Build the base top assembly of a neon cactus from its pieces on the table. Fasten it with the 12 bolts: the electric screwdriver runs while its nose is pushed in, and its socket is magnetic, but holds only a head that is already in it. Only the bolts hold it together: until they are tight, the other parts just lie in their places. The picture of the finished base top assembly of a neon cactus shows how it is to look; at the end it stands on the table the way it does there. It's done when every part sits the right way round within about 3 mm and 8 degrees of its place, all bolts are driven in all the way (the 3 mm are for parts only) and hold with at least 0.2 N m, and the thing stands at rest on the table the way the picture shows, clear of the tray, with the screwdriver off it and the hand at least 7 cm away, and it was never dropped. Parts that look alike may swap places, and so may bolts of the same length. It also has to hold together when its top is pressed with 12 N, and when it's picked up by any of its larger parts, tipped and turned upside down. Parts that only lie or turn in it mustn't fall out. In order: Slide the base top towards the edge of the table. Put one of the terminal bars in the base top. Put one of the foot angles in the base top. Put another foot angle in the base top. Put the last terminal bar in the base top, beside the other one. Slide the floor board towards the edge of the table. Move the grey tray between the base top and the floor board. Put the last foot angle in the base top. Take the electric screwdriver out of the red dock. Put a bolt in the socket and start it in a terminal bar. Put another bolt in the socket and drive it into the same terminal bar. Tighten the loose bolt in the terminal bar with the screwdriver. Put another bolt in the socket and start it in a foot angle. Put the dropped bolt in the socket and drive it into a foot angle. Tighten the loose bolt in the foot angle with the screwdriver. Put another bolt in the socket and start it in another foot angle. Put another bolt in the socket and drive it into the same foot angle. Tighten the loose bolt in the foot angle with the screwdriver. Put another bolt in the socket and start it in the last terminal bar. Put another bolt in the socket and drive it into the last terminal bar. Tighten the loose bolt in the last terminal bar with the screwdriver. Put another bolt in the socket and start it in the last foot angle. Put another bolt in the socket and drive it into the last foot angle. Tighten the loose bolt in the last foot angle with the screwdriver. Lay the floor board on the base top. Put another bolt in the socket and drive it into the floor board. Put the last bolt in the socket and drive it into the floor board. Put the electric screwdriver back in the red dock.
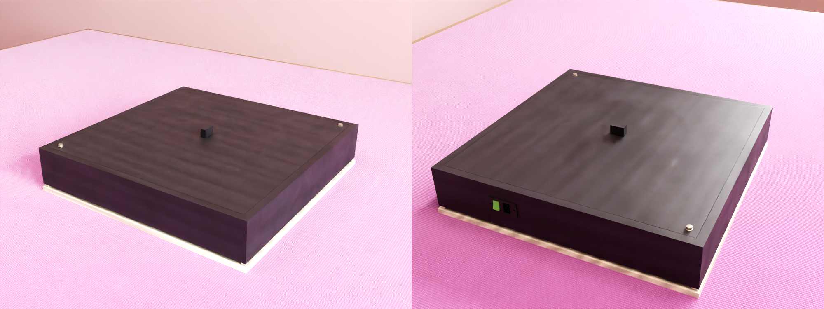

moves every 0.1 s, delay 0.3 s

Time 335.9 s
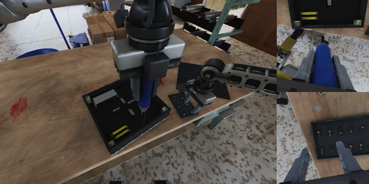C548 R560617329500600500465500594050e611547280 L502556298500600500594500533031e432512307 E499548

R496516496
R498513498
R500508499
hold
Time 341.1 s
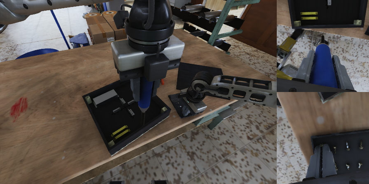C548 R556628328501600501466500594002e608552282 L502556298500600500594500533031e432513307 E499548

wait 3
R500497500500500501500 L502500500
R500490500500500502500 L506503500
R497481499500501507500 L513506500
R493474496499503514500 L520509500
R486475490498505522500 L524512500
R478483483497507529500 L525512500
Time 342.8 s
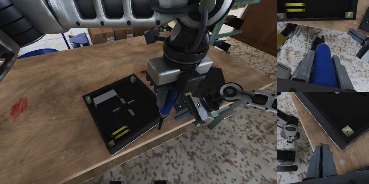C548 R535613311425566499490489599002e620553259 L517564298500600500594500533031e447516308 E499548

R478493481494503528500e492526490
R484494486495502520500
R491495492497501511500
R496498496499500505500 L500499500
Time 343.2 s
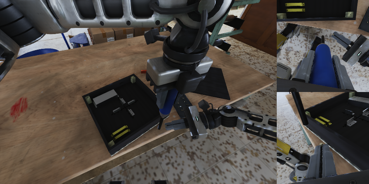C548 R522610300402521500500497600002e618564253 L517564298500600500594500533031e446516308 E499548

hold
R500500500
hold
hold
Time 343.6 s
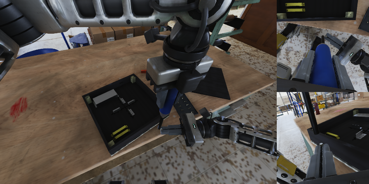C548 R520609298401510501501500600002e617567252 L517564298500600500594500533031e446515308 E499548

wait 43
L502501501
L505503502
L507505502
L507507502
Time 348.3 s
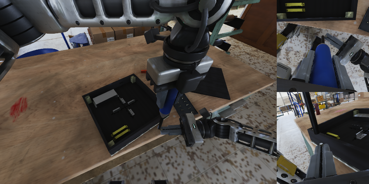C548 R520609298401510500500500600002e617567252 L518564298500600500594500533031e447516308 E499548

L505507501
L503506500
L501505500
L500505500
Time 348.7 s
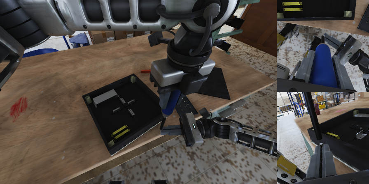C548 R520609298401510500500500600002e617567252 L520567298500600499594501533031e449517308 E499548

R500498500 L500506500
L500506500
L499505500
hold
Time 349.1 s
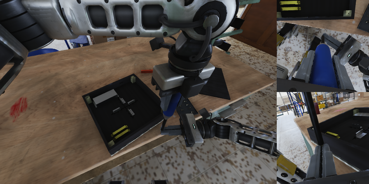C548 R520609298401511501501500600002e617566252 L521569298500600499594500533031e449518309 E499548

L500502500
L500500500
L500499500
L500499500
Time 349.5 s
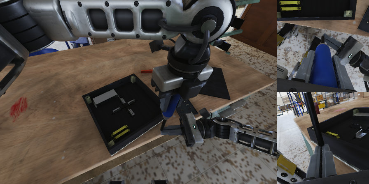C548 R520609298401511501501500600002e617566252 L520569299500600499594501534031e449518309 E499548

L500499500
L500500500
hold
hold
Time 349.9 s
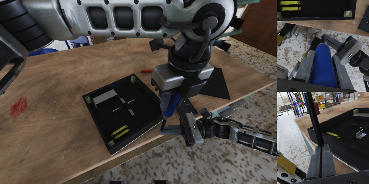C548 R520609298401511501501500600001e617566252 L520568299499600499594501533031e449518309 E499548

hold
hold
hold
hold
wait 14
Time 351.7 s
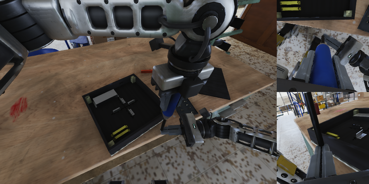C548 R520609298401511500500500600001e617566252 L520568299500600499594501533031e449518309 E499548

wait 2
R500500500500500500515
R500500500500500500509
R500500500
hold
R502500500 L500497500
R505501500 L499493500
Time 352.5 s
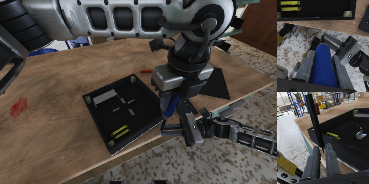C548 R520608298401510500500500600010e617566252 L520569299500600499594501533031e449518309 E499548

R510501502500500498500 L495489501
R515501506501500493500 L487487504
R519502512503499486500 L476488508
R519505517504498479500 L465492512
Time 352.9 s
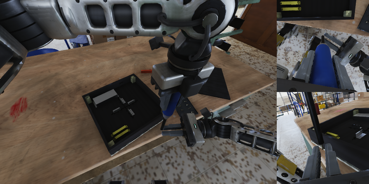C548 R522609298401511500500500600010e617565252 L520567299500600500594500533031e448517309 E499548

R519506522504498473500 L459496514
R520507524505498471500 L457499514e457501495
R522506525505498470500 L458500513
R523506524504497470500 L459502512
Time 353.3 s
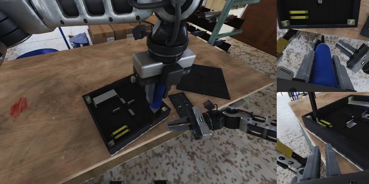C548 R531611306410544500497495600010e621556255 L504563304500600500594500533031e435517308 E499548

R524505525504497469500 L465506510
R524505526504496469500 L475513507
R525504526504496469500 L486520503
R525504526503496469500 L494525501
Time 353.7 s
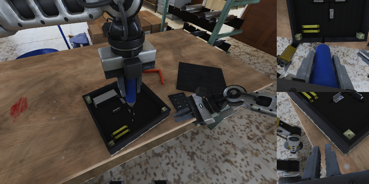C548 R540613315433574499490492599010e620550263 L490565309500600500594500533031e418519305 E499548

R525503525502495470500 L498523501
R524504525502495471500 L500517500
R521509521502496475500 L500510500
R516518514501497482500
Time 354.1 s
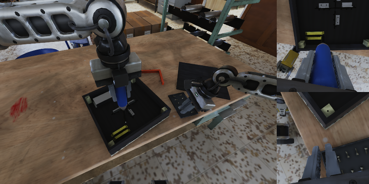C548 R552614328477597500479496598010e614548275 L486575310500600499594500533031e414525304 E499548

R510523508500498490500
R504521503500499496500
R500515501
R499507500
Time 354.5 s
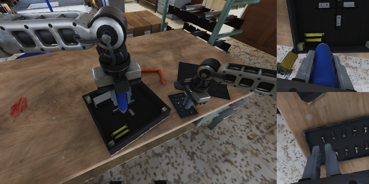C548 R558622333500600500475500597010e608549283 L486577310500600499594500533031e414526304 E499548

hold
hold
hold
hold
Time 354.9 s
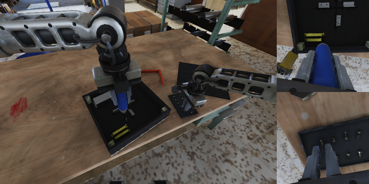C548 R558625333500600500475500597010e607551284 L486577310500600499594500533031e414526304 E499548

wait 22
R500502500 L501501500
R500504500 L501504500
R500506500 L501508501
R499506500 L500509501
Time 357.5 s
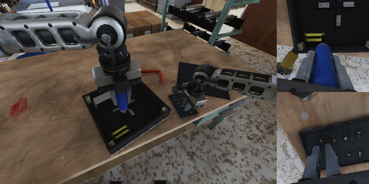C548 R558625333500600500475500597010e607551284 L486578310500600499594500533031e414526305 E499548

R499506500 L500509501
R500505500 L500507500
L500506500
R501502499 L501504500
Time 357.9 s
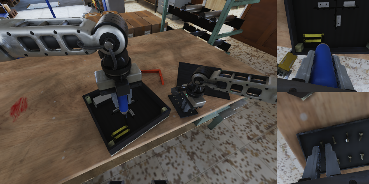C548 R557628333500600500475500597010e606552284 L486582310500600499594500533031e414528305 E499548

L500502499
L500501499
hold
L501500500500500500500
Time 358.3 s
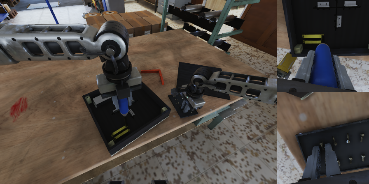C548 R557628333500600500475499597010e606552284 L486584310500600500594500533031e414529305 E499548

R500501499500501500497
L500499500
R500501501500500500500
hold
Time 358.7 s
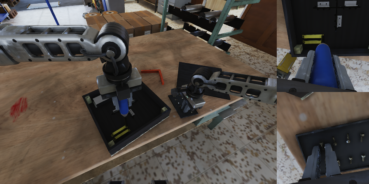C548 R558628333500600500476500597006e606552284 L486584310500600500594501533031e415530305 E499548

hold
hold
hold
hold
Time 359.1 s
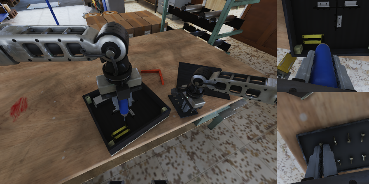C548 R558628333500600500476500597004e606552284 L486584310500600500594500533031e414530305 E499548

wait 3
L500501500
L500504500
L500506500
L501506500
hold
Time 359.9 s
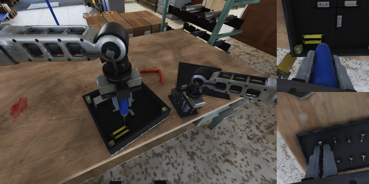C548 R558628333500600500476500597004e606552284 L486585310500600500594500533031e414530305 E499548

L500504500
L500504500
hold
hold
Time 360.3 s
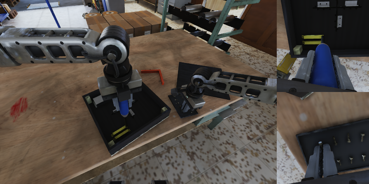C548 R558628333500600500476500597004e606552284 L486585310499600500594501533031e415530305 E499548

R499501500 L500505500
R498501499
R497501499 L500505500
R496501499 L500505500
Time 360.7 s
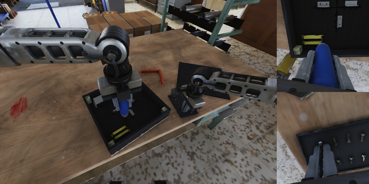C548 R558628333500600500476500597004e606552284 L486586310499600500594501533031e415530305 E499548

R496501499
L500506500
hold
R499501500500500500495
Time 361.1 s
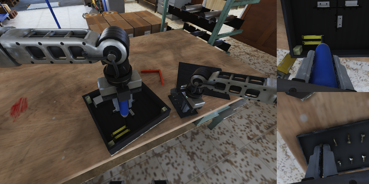C548 R557628333500600500476500597004e606552284 L486586310499600500594501533031e415531305 E499548

hold
hold
hold
hold
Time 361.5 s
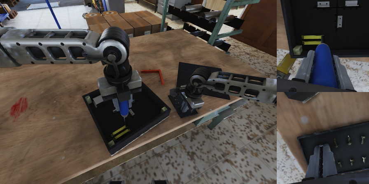C548 R556628333500600500475500597002e605552285 L486586311499600500594501533031e415531305 E499548

L500506500
R500501500
hold
R500500500
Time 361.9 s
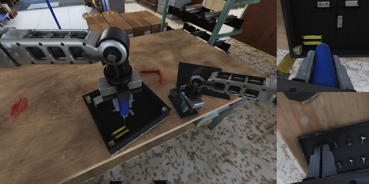C548 R556628333500600500475500597002e605552285 L486586310499600500594501533031e415531305 E499548

R500494500500500501500 L500503500
R499485500500500503500 L500499500
R495476498499502510500 L500489500
R489473494499503518500 L500478500
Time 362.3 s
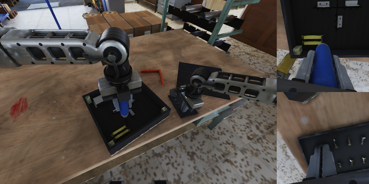C548 R556627333500600500475500597002e606552284 L486586310499600500594501533031e415531305 E499548

R480479484498504525500e521493477 L500464500
R473487475498505530500 L500458500
R470493471497505533500 L506461498
R469496469496505534500 L514468495
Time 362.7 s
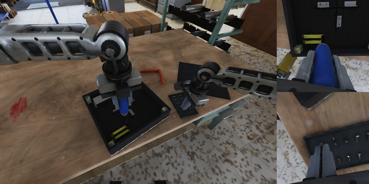C548 R551617329476597500480495598002e612549278 L486577310500600500594500533031e414526305 E499548

R469496469496505534500 L525481491
R469494469496504534500 L534491487
R470492469495503534500 L540497485
R471492469495503534500 L542499484
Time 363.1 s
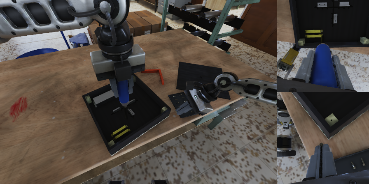C548 R540615318439579499489492599002e619551265 L490564309500600500594500533031e420519306 E499548

R472492471495503533500 L541501484
R474492474495502531500 L538501485
R481493481496502524500 L530500489
R488495487497501516500 L520499493
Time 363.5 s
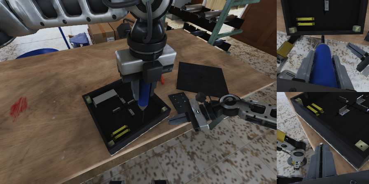C548 R525611304406535499498496600002e619560255 L509564301499600500594501533031e438517309 E499548

R494497493 L509499497
R497499498500500502500
L500499500
R500500500
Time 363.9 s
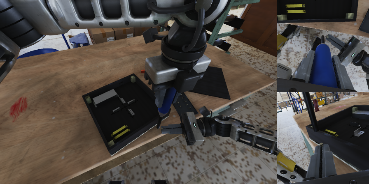C548 R520609298401511500500500600002e616568251 L518564298499600500594501533031e447516309 E499548

hold
hold
hold
hold
hold
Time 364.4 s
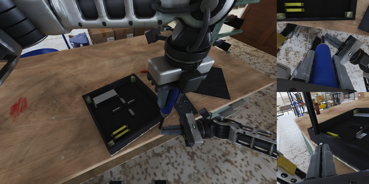C548 R519609298401511500500500600002e616568251 L518564298500600500594500533031e447516309 E499548

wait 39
L500500500
L502501500
L504504501
L505506501
L505508501
L504507501
L502506500
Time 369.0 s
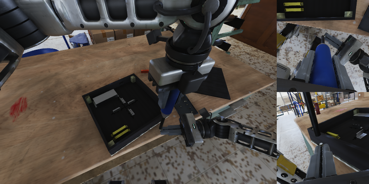C548 R519609298401511500500500600002e616568251 L519566298500600500594500533031e448517309 E499548

L501505499
L500506499
R499498500500500501500 L500506500
R499497500 L500506500
